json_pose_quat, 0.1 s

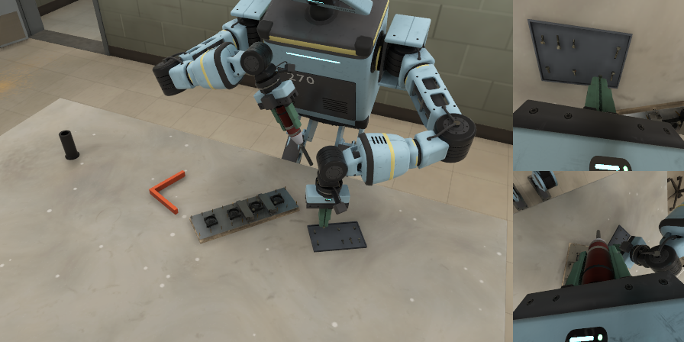R 384 17 243, 0 50 -86, 17 85 50, 36. L 508 174 36, 0 0 -100, 41 -91 0, 2. Base. Camera 1352 357 921, -70 -32 -64, -42 91 0
{"right": {"position": [0.384, 0.017, 0.243], "rotation": [0.022, -0.080, -0.962, -0.260], "gripper": 0.036}, "left": {"position": [0.508, 0.174, 0.036], "rotation": [0.000, -0.978, -0.211, -0.001], "gripper": 0.002}, "base": [0.000, 0.000, 0.000]}

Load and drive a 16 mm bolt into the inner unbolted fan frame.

{"right": {"position": [0.383, 0.017, 0.244], "rotation": [0.022, -0.080, -0.962, -0.261], "gripper": 0.027}, "left": {"position": [0.500, 0.172, 0.063], "rotation": [-0.025, -0.987, -0.156, 0.000], "gripper": 0.000}}
